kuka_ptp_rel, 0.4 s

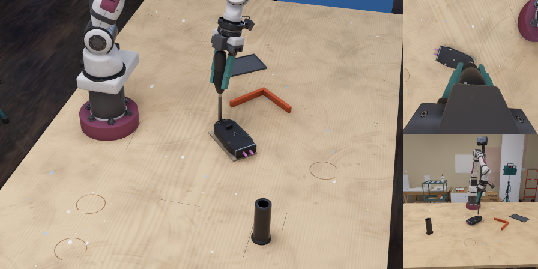R joints -12 18 110 -33 74 120, 322 23 182, -13 -22 -97, -85 52 0, 32. Camera 686 -1460 1160, -21 77 -60, 96 26 -1

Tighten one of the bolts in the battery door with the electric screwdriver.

PTP_REL {A1 -1.40, A2 1.68, A3 -1.94, A4 0.13, A5 0.59, A6 0.95}
GRIP(0.4)
